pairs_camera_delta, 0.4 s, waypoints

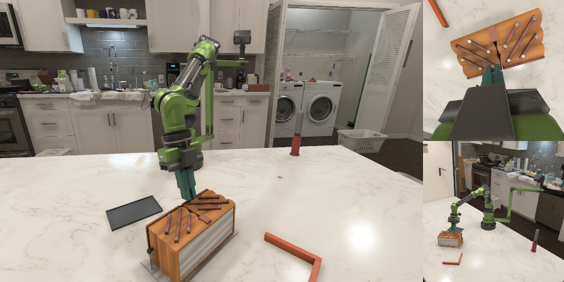R -57 129 504, 17 97 15, -75 23 -62, 6. Camera 417, 0 -94 -33

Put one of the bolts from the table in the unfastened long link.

position x=+0 y=+2 z=+1 grip=-6
